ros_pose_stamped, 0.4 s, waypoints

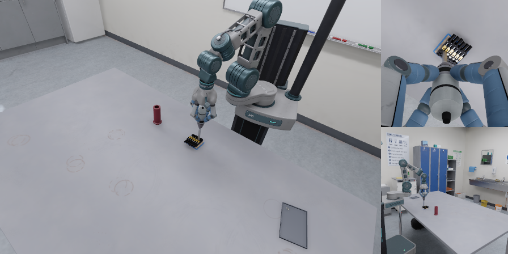R 367 -220 175, 0 0 -100, -36 -93 0, 26, tips 0 -23 155, 24 0 155, 0 22 154, -23 0 154. Base. Camera 1090 -16 785, -70 -24 -67, -39 92 7
pose: {position: {x: 0.3674, y: -0.2198, z: 0.1751}, orientation: {x: -0.983, y: 0.184, z: 0.000, w: 0.002}}
gripper: {position: 0.0264}
thumb: {thumb_x: 0.0000, thumb_y: -0.0232, thumb_z: 0.1546}
index: {index_x: 0.0237, index_y: 0.0000, index_z: 0.1545}
middle: {middle_x: 0.0000, middle_y: 0.0222, middle_z: 0.1541}
ring: {ring_x: -0.0234, ring_y: 0.0000, ring_z: 0.1544}
base: {forward: 0.0000, left: 0.0000, turn_left: 0.000}

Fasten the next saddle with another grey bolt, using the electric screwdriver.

pose: {position: {x: 0.3676, y: -0.2199, z: 0.1706}, orientation: {x: -0.983, y: 0.183, z: 0.000, w: 0.001}}
gripper: {position: 0.0115}
thumb: {thumb_x: 0.0000, thumb_y: -0.0043, thumb_z: 0.1447}
index: {index_x: -0.0113, index_y: -0.0040, index_z: 0.1305}
middle: {middle_x: 0.0020, middle_y: -0.0068, middle_z: 0.1351}
ring: {ring_x: 0.0106, ring_y: -0.0040, ring_z: 0.1314}
